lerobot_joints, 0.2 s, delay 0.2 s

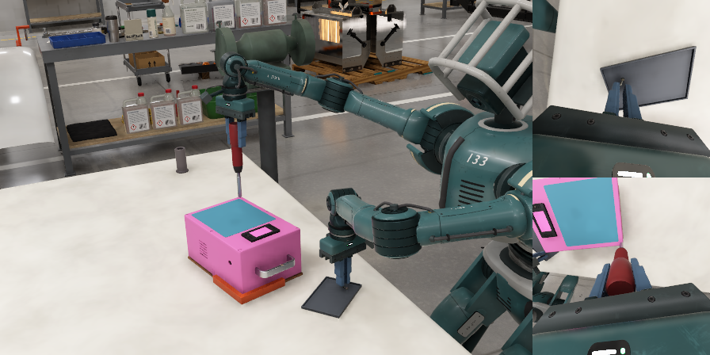R joints 110 47 -88 51 -89 110 -26, 547 -436 300, 3 2 -100, 51 -86 0, 34. L joints 88 -3 -102 90 -92 78 -154, 360 -99 27, 0 0 -100, 92 39 0, 8. Torso joints 303. Base. Camera 792 1140 833, -19 -91 -38, -97 22 -5
{"right_j1.pos": 110.4, "right_j2.pos": 47.1, "right_j3.pos": -88.4, "right_j4.pos": 51.3, "right_j5.pos": -88.5, "right_j6.pos": 109.6, "right_j7.pos": -25.7, "right_grip.pos": 31, "left_j1.pos": 87.5, "left_j2.pos": -2.8, "left_j3.pos": -102.4, "left_j4.pos": 90.2, "left_j5.pos": -92.4, "left_j6.pos": 77.7, "left_j7.pos": -153.9, "left_grip.pos": 7, "t1.pos": 302.5, "forward.pos": 0.0, "left.pos": 0.0, "turn_left.pos": 0.0}

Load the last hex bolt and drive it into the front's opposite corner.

{"right_j1.pos": 110.6, "right_j2.pos": 47.2, "right_j3.pos": -88.4, "right_j4.pos": 51.7, "right_j5.pos": -88.7, "right_j6.pos": 109.5, "right_j7.pos": -25.6, "right_grip.pos": 0, "left_j1.pos": 86.3, "left_j2.pos": -3.2, "left_j3.pos": -103.5, "left_j4.pos": 89.4, "left_j5.pos": -93.5, "left_j6.pos": 76.7, "left_j7.pos": -154.9, "left_grip.pos": 8, "t1.pos": 302.6, "forward.pos": 0.0, "left.pos": -0.2, "turn_left.pos": 0.0}
